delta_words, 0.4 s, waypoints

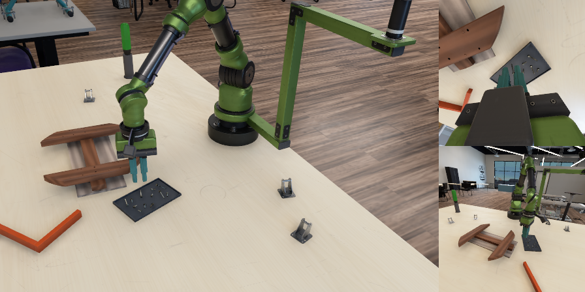R -186 619 824, 1 100 0, 97 -1 23, 13. Camera 674, 2 54 84, 100 -3 0

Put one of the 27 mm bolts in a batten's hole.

R right 9 down 40 near 37 cw 1
